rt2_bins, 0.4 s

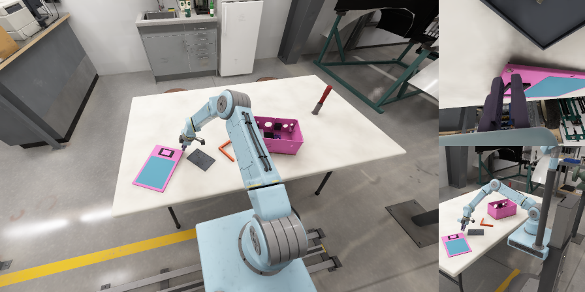R 640 221 808, 1 41 -91, -100 -3 -3, 11. Base. Camera 14 166 1564, 61 -16 -78, -25 -97 0

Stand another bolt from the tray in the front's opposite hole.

0 127 126 143 128 128 128 216 128 128 128
